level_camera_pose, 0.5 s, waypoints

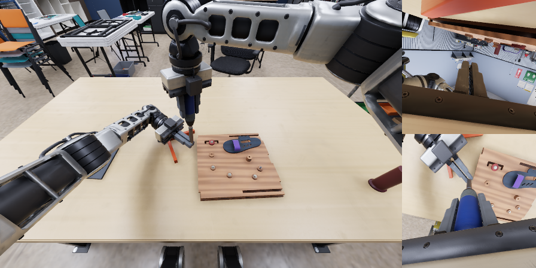R -34 254 328, -1 100 2, 86 0 50, 32. L -41 408 334, 80 20 -56, 57 0 82, 4. Base. Head 0 47. Camera 1247, 0 73 68, 100 0 0
R492564332499600502586500550032 L490602333580520444557500582004 B500500500 E500500

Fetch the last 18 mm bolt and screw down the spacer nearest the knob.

R492564332499600502586500550021 L490601334581519444557500582000
